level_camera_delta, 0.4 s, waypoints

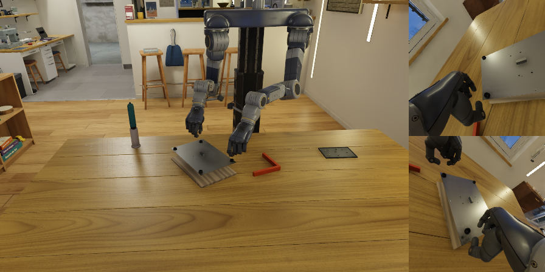R -38 589 1192, -2 100 -4, -27 -4 -96, 14, tips 17 26 106, 17 68 107, 7 43 74, -10 40 66, -21 39 60. L 121 583 1001, -1 100 1, 60 0 80, 14, tips 18 -26 106, 17 -68 108, 7 -44 74, -10 -41 66, -21 -39 59. Base. Camera 677, -1 44 90, 100 2 0

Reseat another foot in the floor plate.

R509531490499500501501t499500500i500500500m500500500r500500500l500500500 L500500499500500500501t500500500i500500500m500500500r500500499l500500500 B500500500
